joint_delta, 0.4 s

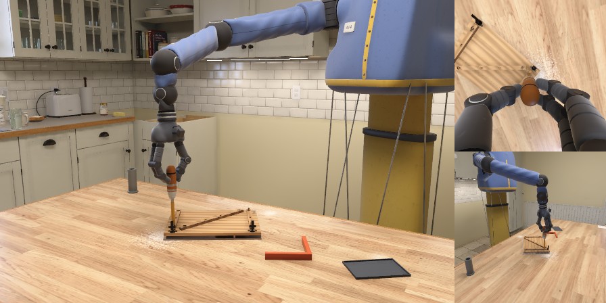R joints 79 12 -100 51 -69 3 126, 969 -40 196, 2 11 -99, 100 8 3, 18, tips 0 -25 175, 15 18 177, -15 13 176. Torso joints 937. Base. Camera 1497 1141 523, -52 -83 -19, -85 53 0

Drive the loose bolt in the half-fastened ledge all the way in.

R502483492483489496502485t500519492i500476489m500495498 B500500500
